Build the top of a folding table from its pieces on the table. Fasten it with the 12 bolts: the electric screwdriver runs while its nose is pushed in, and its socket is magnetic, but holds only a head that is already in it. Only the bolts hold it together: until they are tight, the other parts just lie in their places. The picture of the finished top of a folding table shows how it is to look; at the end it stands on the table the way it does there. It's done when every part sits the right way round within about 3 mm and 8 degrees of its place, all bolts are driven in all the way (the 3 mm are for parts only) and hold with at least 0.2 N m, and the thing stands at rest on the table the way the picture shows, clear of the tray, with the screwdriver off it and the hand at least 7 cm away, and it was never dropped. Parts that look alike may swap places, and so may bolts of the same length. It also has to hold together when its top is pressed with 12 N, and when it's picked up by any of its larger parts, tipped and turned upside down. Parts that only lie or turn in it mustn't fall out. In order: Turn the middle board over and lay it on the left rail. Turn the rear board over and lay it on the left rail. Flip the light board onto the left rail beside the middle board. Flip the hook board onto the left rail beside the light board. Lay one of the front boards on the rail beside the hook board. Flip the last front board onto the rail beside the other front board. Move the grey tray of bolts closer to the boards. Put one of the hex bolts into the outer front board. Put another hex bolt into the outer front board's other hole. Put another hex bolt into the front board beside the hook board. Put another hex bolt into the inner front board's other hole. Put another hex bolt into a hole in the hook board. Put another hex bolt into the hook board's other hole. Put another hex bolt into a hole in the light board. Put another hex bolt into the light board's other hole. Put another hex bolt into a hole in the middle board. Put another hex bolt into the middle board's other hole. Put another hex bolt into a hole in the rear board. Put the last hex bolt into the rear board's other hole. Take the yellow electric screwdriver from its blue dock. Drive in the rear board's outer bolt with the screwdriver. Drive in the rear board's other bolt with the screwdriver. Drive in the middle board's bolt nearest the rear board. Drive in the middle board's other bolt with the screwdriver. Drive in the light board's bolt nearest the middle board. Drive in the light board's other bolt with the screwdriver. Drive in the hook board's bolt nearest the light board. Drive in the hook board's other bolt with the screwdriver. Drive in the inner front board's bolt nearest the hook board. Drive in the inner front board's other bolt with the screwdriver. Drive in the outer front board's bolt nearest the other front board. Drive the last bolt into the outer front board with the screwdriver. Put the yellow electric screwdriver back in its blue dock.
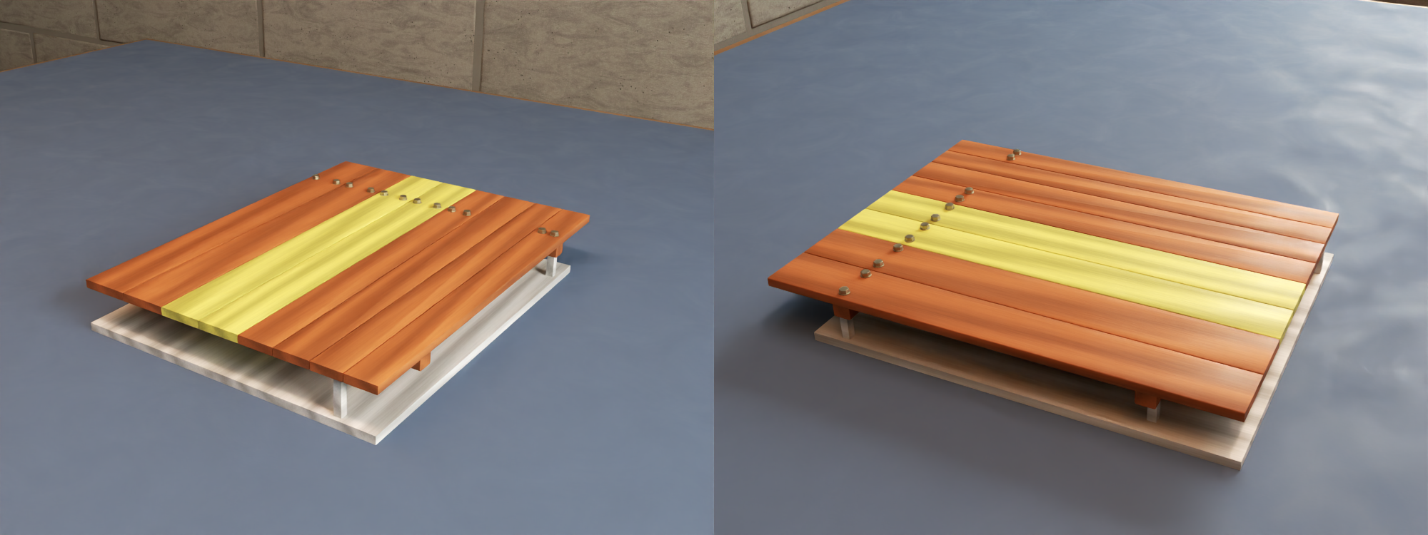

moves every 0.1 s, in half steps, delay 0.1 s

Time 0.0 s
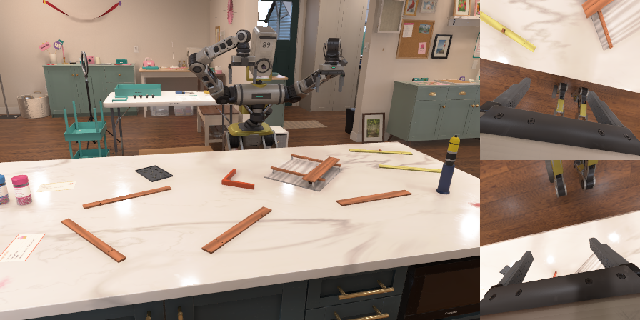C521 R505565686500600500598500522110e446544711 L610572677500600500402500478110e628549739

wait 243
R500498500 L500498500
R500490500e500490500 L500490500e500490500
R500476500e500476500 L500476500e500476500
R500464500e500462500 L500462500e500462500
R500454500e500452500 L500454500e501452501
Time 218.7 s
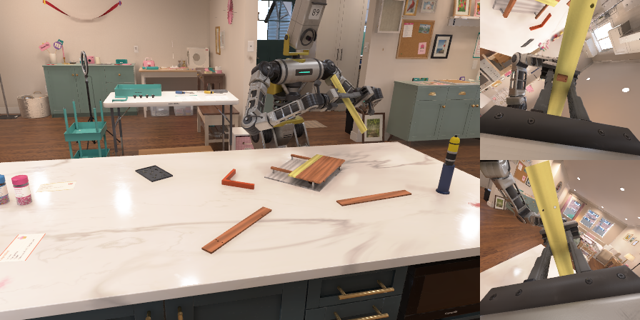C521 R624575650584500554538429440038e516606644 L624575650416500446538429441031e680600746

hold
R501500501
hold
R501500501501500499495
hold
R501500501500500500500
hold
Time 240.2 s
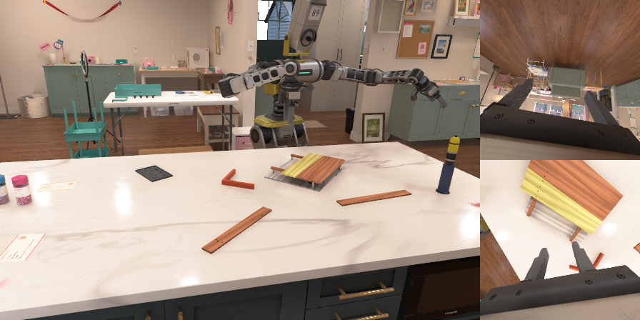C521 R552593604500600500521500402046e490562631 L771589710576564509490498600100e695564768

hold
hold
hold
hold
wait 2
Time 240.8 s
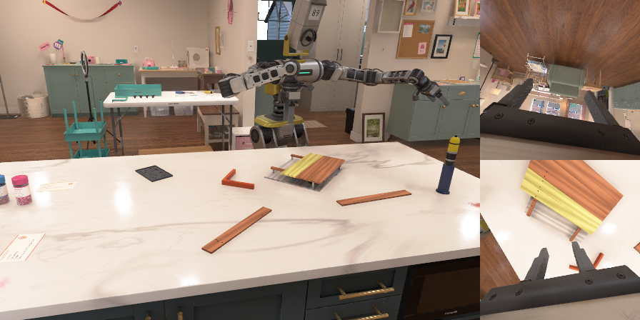C521 R552593604500600500521500402046e490562631 L771588710577563508489500599100e695564769

R497500500 L500500494 B497500495
R486500502500504500500 L497500476500502500500 B490500481
R461500505500508500500 L490498444500508500500 B481501463
R443498511500512500500 L482496420500512500500 B474501451
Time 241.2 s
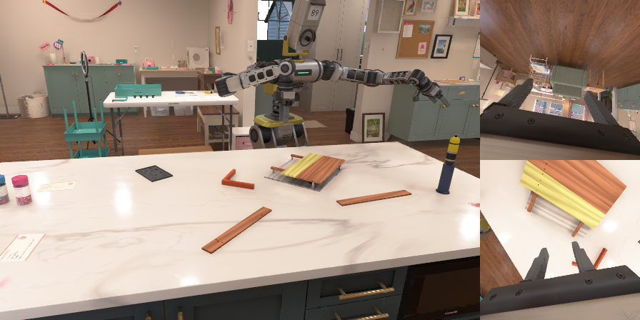C521 R544593607500600500515500401046e485562635 L769589701577563504494500600100e695565766

R448500514500512500500 L480496424500510500500 B474501450
R474500507 L488500463 B479501460
R513500496500496500500 L508502515501498499500 B489501478
R546500486500490500500 L526504562500492500500 B493500495
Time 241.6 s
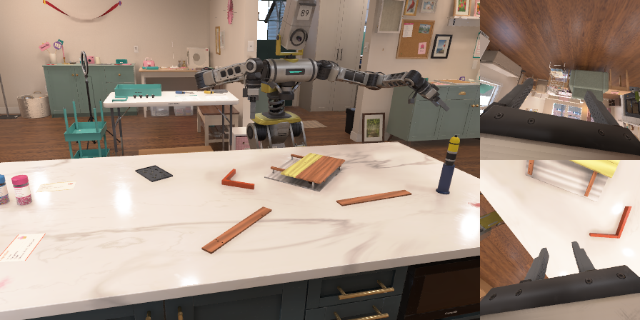C521 R514593623500600500496500400046e460559664 L753588673577563490513500599100e693567747

R556500479501488501500 L531504580500488500500 B486500502
R540500485501490501500 L521500565 B472500501
R517498498 L508494539497496500500 B458500500
R504498502 B448500500
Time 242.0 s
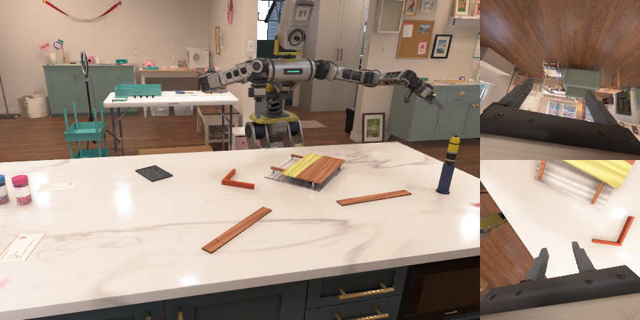C521 R521593628500600501503501400046e465562664 L755589694578563495507500600100e691565762

R503498500499500499500 L501500504 B441500500
B438500500
B438500500
B441500500
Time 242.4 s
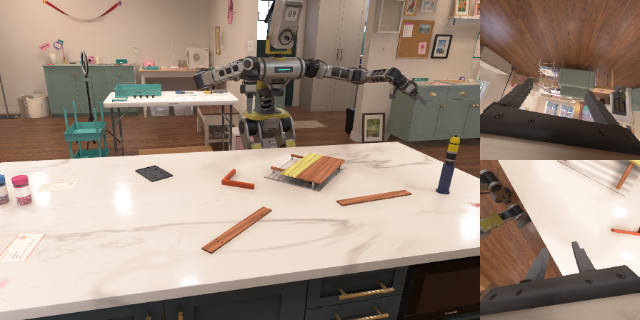C521 R511593651500600500504500400046e456562685 L746588719578563495506500600100e682564786

R500502500 B448500500
B458500500
B470500500
L500502497 B483500500
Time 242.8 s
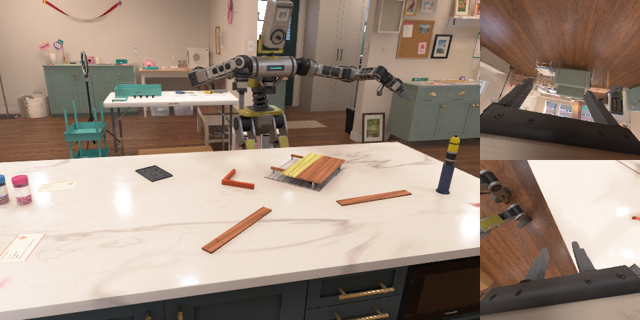C521 R503593672500600500503500400046e446562710 L737588740578563495506501600100e672564810

B496500498
R494502500 L496502487 B505500491
R483502502500504500500 L492502470503504500500 B511500481
R470500508500508500500 L486500454503506500500 B516499470
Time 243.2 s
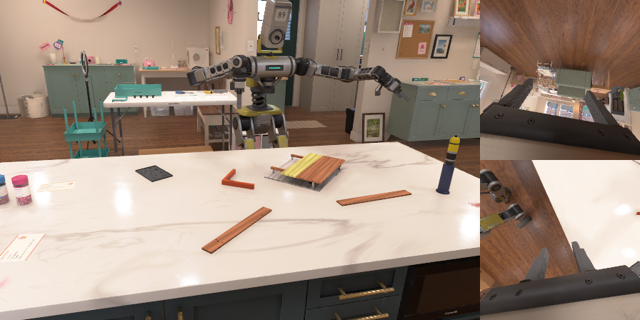C521 R500593673500600500501500400046e444562711 L735589735577563493508500600100e671565809

R464500514500508500500 L480500445500508500500 B520499460
R464502514500508500500 L478500439500508500500 B524499451
R467500517500508500500 L476500443500508500500 B529499443
R471500518501508499500 L474498450500508500500 B533498436
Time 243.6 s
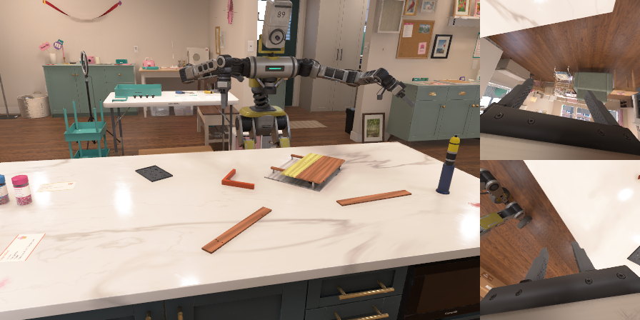C521 R480593674500600499482499402046e433560722 L723588690575563480527500596100e673567777

R474500516501508499500 L474500456500508500500 B536497430
R476500516500506500500 L475500463499506499500 B538497426
R484500515500504500500 L477500472499506499500 B539497422
R489500512501504501500e495484518 L483500478 B540497420
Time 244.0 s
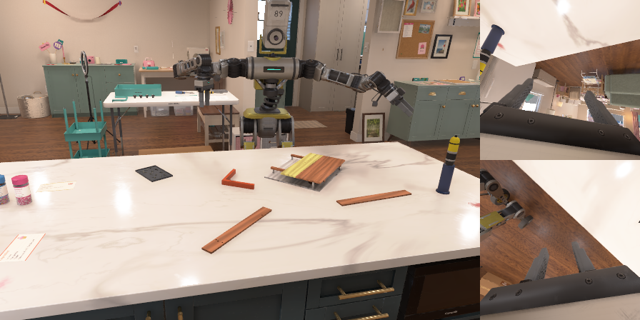C521 R455593680500600500457500410046e421557738 L694588631567563460551500586100e666568729

R492500510 L488498487500502500500 B541497420
R496502504500502500500 L492500494500502500500 B541497422
R500502500 L501502501 B539497424
R503500497500498500500 L508498506 B536498428
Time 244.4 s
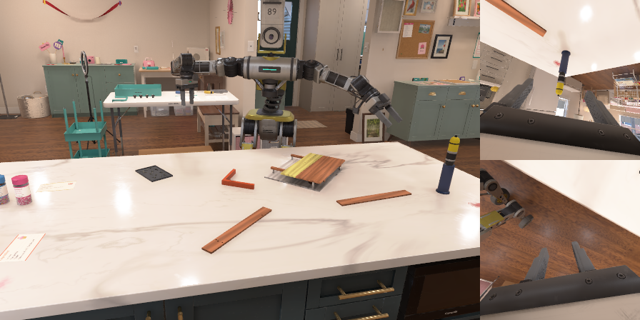C521 R431593689500600500433500426046e414554758 L646589576553563443573500568100e644567673

R505500490 L515498511500498500500 B534498433
R508500485500496500500 L523500514500496500500 B531498440
R508500479500494500500 L532500517500494500500 B527499448
R508498476500494500500 L540498521500494500500 B522499457
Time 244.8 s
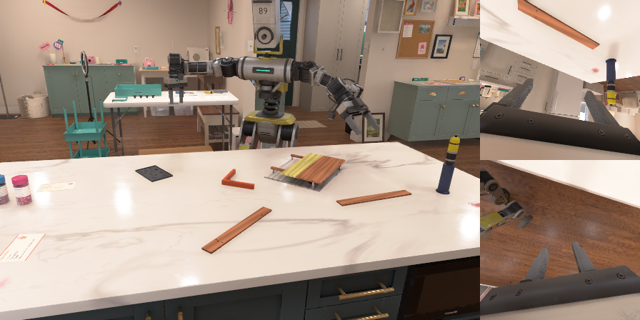C521 R418593695500600500423500437046e412556765 L613589549544563436583499556100e627567645

R511498471500494500500 L548498521499492501500 B517499466
R512500465500492500500 L554500521500492500500 B512500476
R513500464500490500500 L558500523500492500500 B506500487
R516498461500490500500 L562500525500490500500
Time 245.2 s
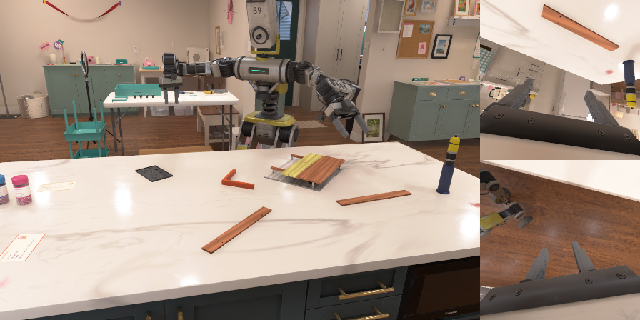C521 R414593693500600500421500438046e410560762 L607588543542563435584500554100e624566638

R515498465500492500500 L555500523500492500500
R510500475500494500500 L539500516500494500500
R504502486 L521500508
R500500494 L508498503
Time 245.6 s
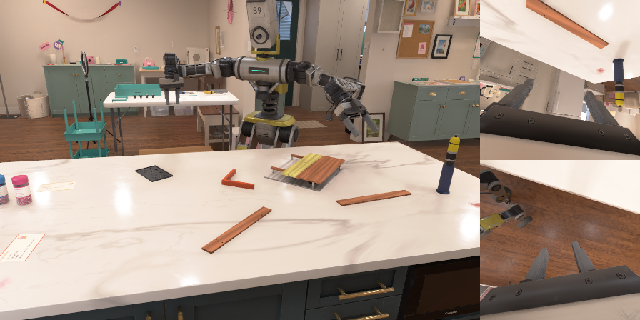C521 R416593687500600500424501435046e410562755 L616588547545563437581500558100e629564642

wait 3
R500500500
hold
hold
R500508500 L500508500
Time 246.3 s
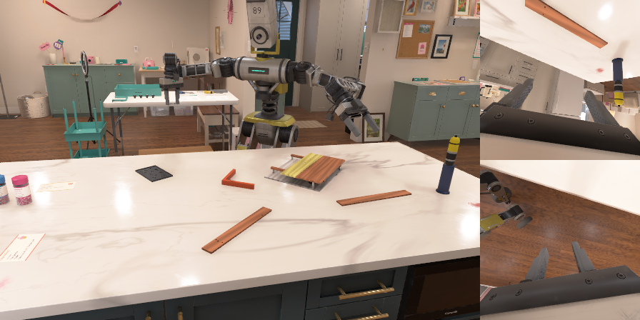C521 R416593687500600500424500435046e410562755 L616588547545563437581500558100e630564642

R500522500e500522500 L500522500e500522500
R500536500e500540500 L500536500e500540500
R500546500e499552499 L500548500e500552500
R500554500e500556500 L500554500e500556500
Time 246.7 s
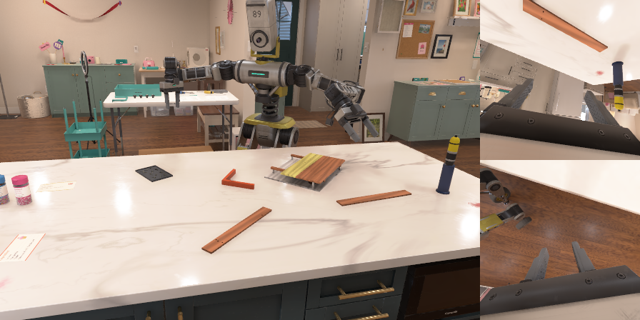C521 R416599687500600500424500435046e410566755 L616594547545563437581500558100e630568642

R500562500e500562500 L500562500e500562500
R500564500e499566499 L500564500e501566499
R500564500e497564500 L500562500e503564497
R500558500e496560498 L500558500e503560497
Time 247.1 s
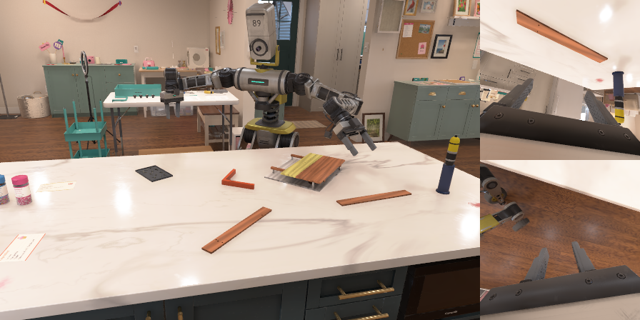C521 R416614687501600500424501435046e411582755 L616609547545563437582500558100e629584643

R500548500e494552500 L500550500e504552496
R500538500e493540498 L500538500e506540495
R500524500 L500522500e506526495
Re494510500
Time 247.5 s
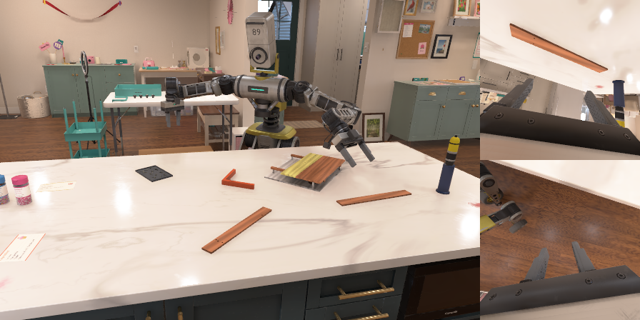C521 R416622687500600500424500435046e411590755 L616617547545563437581500558100e629592643

Le503502497
hold
hold
hold
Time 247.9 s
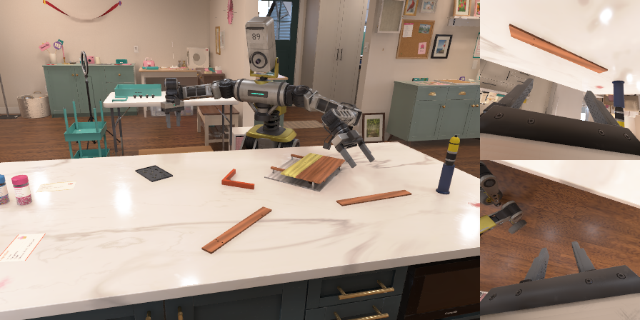C521 R416622687500600500424500435046e410591755 L616618547545563437581500558100e630593642

hold
L500502500
L503512500
L508522500
L511534501500498500500
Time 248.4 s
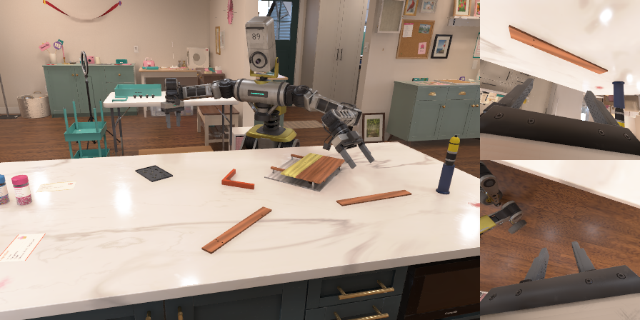C521 R416622687500600500424500435046e410591755 L616619547545563437581500558100e630593642

L513538499
L510536499
L508528500500498500500
L504516502
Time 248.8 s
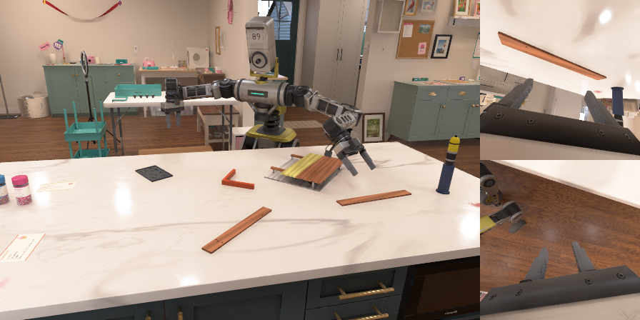C521 R416622687500600500424500435046e410591755 L619627547546563437581500559100e631595644

hold
hold
hold
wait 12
L502502496
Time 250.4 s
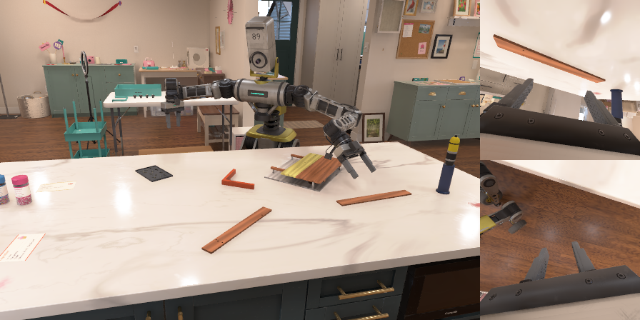C521 R416622687500600500424500435046e410591755 L619628547546563438580500559100e631595644

L509508486
L518514473
L534524454
L549532437
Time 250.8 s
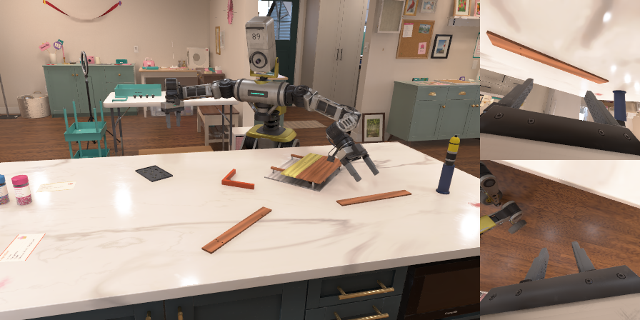C521 R416622687500600500424500435046e410591755 L623631541546563438580500559100e627597641

L553536431
L550536433
L538538447
L528540462e441496467
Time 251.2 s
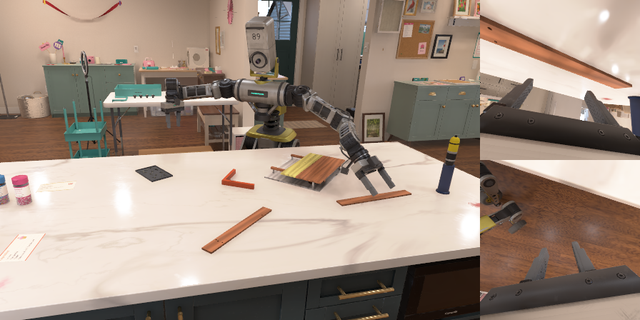C521 R416622687500600500424500435046e410591755 L633638529546563438580500560100e618599636

L514534480
L507524493
L500518500
L498510504501500501500
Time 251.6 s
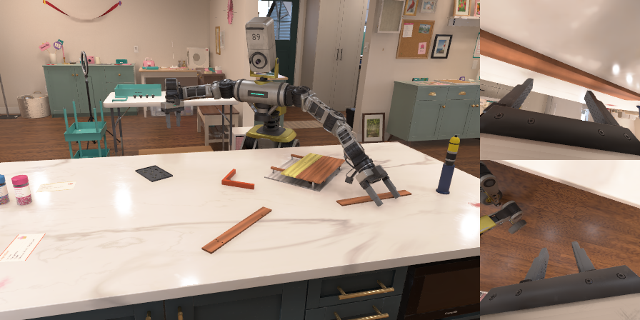C521 R416622687500600500424500435046e410592755 L636645525546563438580500559100e609599631

L491504511504500504500
L485504519510500508500e524492508
L477504529515500511500
L473504535518500514500
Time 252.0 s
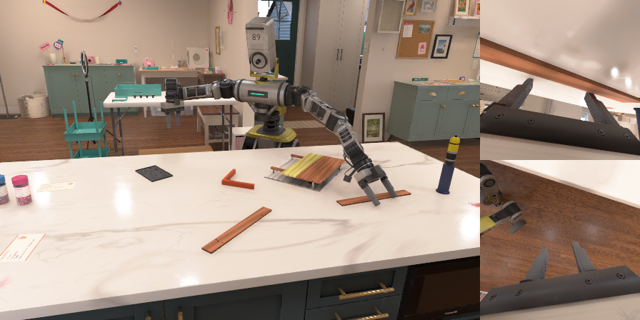C521 R416622687500600500424500435046e410592755 L633645528544568441581500559100e611599632

L472506538518500514500
L474506540518500514500
L471504539518500514500
L470504538518500514500
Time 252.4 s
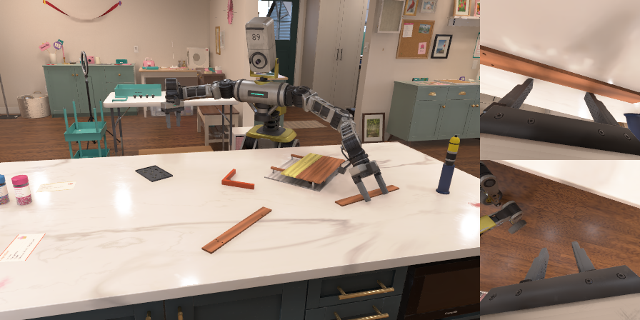C521 R416622687500600500424500435046e410592755 L628646536537578450581500559100e617598635

L468502539516498512500
L468502539512498511500
L465502542510500508500
L465502545
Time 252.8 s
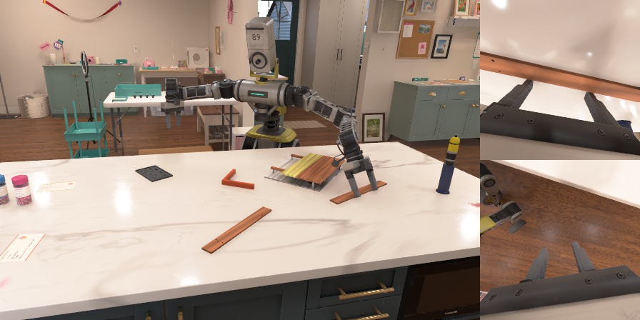C521 R416622687500600500424500435046e410592755 L621646545530586458581500559100e622597637

L464502546
L465502545
L471502537
L482500525
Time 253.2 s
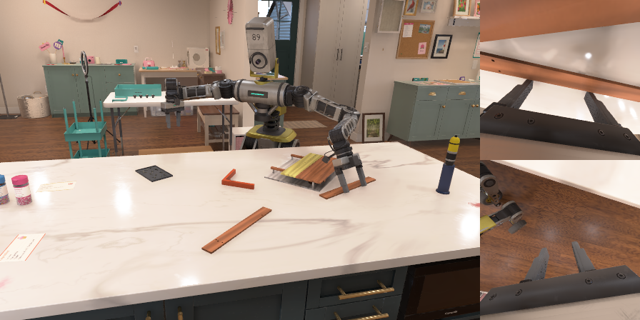C521 R416622687500600500424500435046e410592755 L613646555530586459581500559100e629596642

L494496508
L504490496
L508486490
L506486492
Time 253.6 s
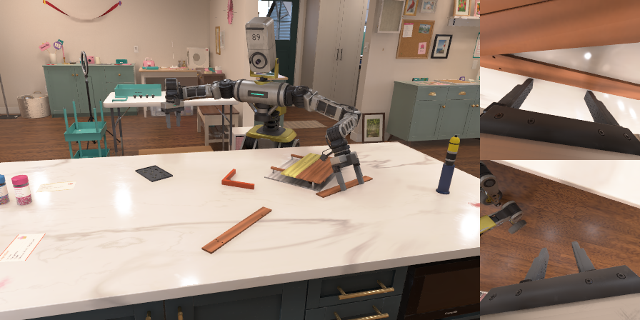C521 R416622687500600500424500435046e410592755 L613645556530587460581500559100e629595642

L505492493
hold
hold
hold
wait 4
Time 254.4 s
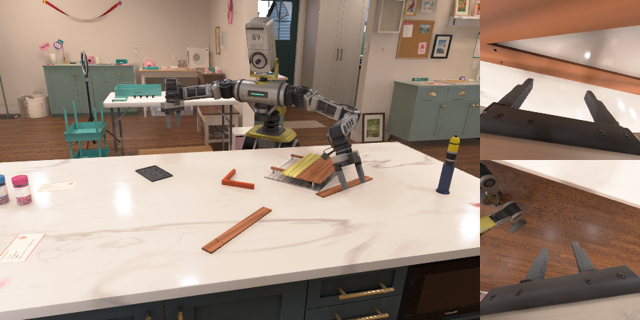C521 R416622687500600500424500435046e410592755 L613643555530587460581500559100e629595642

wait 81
L500498500
L499492501
L499480501
L501464501
L501452501500498500500
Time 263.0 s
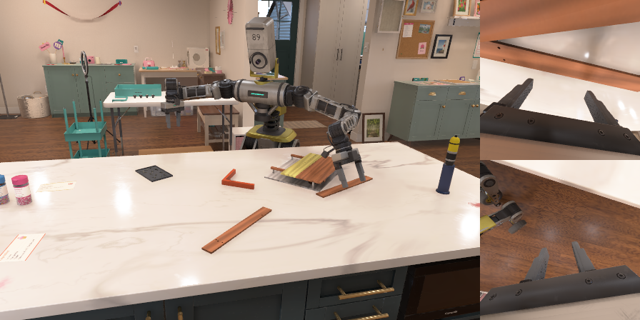C521 R416622687500600500424500435046e410592755 L613640555530587460581500559100e629594642

L501446504500494506500
L500446506500488508500
L501456507501476516500
L497470508500464521480
